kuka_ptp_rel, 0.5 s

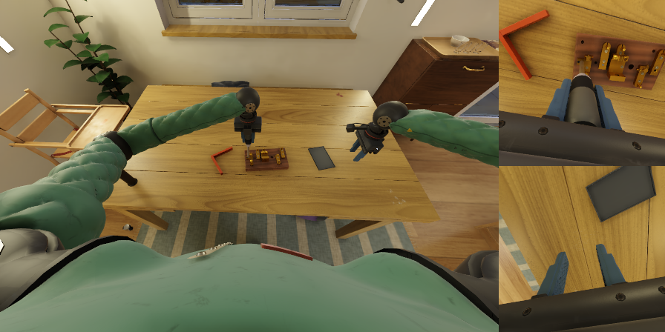R joints 61 77 -78 123 -105 80 -43, 578 -434 189, 0 0 -100, 100 0 0, 40. L joints 55 32 -69 114 63 -102 74, 646 29 183, 0 0 -100, 0 -100 0, 31. Torso joints 779. Camera 131 -1 764, 54 3 -84, 4 -100 0

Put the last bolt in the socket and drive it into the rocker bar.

L: PTP_REL {A1 -0.06, A2 0.05, A3 -0.02, A4 -0.01, A5 -0.06, A6 0.07, A7 -0.06}
L: GRIP(20.8)
